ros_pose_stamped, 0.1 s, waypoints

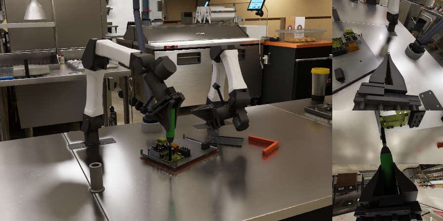R 436 -100 914, 55 28 -79, -46 89 0, 30. L 222 110 891, -28 -93 -25, -96 29 0, 1. Camera 1538 -589 1307, -89 38 -26, 40 92 -2
right_pose: {position: {x: 0.4363, y: -0.0995, z: 0.9144}, orientation: {x: -0.227, y: 0.918, z: 0.076, w: 0.316}}
right_gripper: {position: 0.0304}
left_pose: {position: {x: 0.2222, y: 0.1099, z: 0.8910}, orientation: {x: 0.468, y: -0.636, z: 0.366, w: 0.493}}
left_gripper: {position: 0.0014}

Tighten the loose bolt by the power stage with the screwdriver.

right_pose: {position: {x: 0.4363, y: -0.0995, z: 0.9144}, orientation: {x: -0.228, y: 0.915, z: 0.080, w: 0.322}}
right_gripper: {position: 0.0205}
left_pose: {position: {x: 0.2225, y: 0.1104, z: 0.8906}, orientation: {x: 0.465, y: -0.640, z: 0.367, w: 0.490}}
left_gripper: {position: 0.0000}
